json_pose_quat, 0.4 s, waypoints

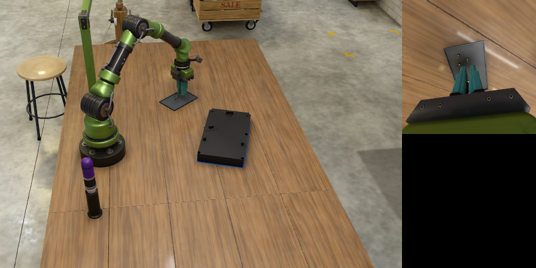R 339 340 801, 0 0 -100, 63 -78 0, 10. Camera 143 -1389 1902, 13 78 -61, 99 -14 3
{"arm": {"position": [0.339, 0.340, 0.801], "rotation": [0.001, 0.943, 0.333, 0.002], "gripper": 0.010}}

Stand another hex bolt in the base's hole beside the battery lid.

{"arm": {"position": [0.364, 0.357, 0.782], "rotation": [0.001, 0.950, 0.311, 0.000], "gripper": 0.009}}
